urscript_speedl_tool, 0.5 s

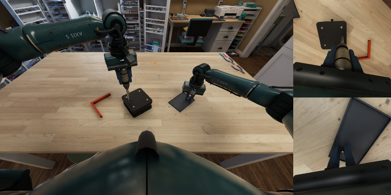R 263 493 427, 0 100 0, -97 0 26, 14. L -94 289 363, 0 100 0, -94 0 -34, 33. Base. Head 0 48. Camera 1271, 0 74 67, 100 0 0

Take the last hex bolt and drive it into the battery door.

speedl(in_tool([-0.022, 0.003, -0.032, 0.00, 0.00, 0.00]), a=5) # right
rq_move(222) # right
speedl(in_tool([0.000, 0.000, 0.000, 0.00, 0.00, 0.00]), a=5) # left
rq_move(255) # left
set_base([0.000, 0.000, 0.000])
set_head([0.00, 0.00])
